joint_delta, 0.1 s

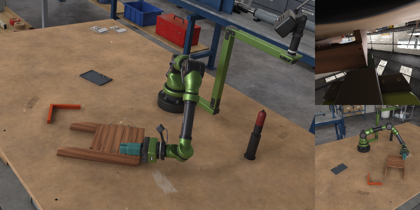R joints -55 64 -6 79 -110 102 -70, 473 241 837, 72 -68 -10, 69 73 0, 6. Camera 1159 1131 1696, -59 -63 -51, -77 62 11

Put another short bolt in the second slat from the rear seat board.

R500500500500500500500515
